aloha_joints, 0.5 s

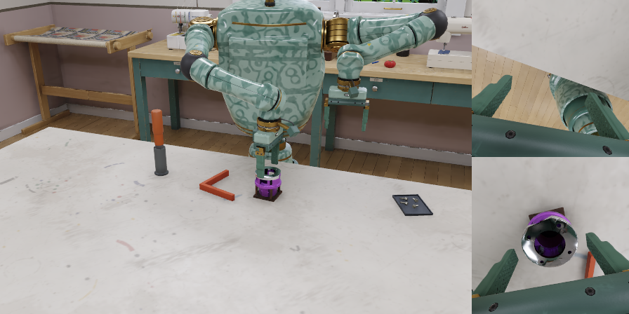R joints 91 -3 -98 63 -123 95 -36, 527 46 95, 0 -1 -100, 96 -28 0, 96. L joints 129 64 -130 136 115 -86 -92, 354 270 173, 0 0 -100, -9 -100 0, 103. Torso joints 287. Base. Camera 1846 183 705, -90 -16 -40, -17 99 -1
[2.259, 1.121, -2.265, 2.380, 2.010, -1.502, -1.612, 0.94, 1.595, -0.045, -1.717, 1.094, -2.142, 1.666, -0.630, 0.88, 0.287, 0.000, 0.000, 0.000]

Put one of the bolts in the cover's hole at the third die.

[2.195, 1.173, -2.208, 2.321, 2.011, -1.545, -1.656, 0.66, 1.650, -0.001, -1.704, 1.177, -2.129, 1.708, -0.616, 0.88, 0.283, 0.000, 0.000, 0.000]
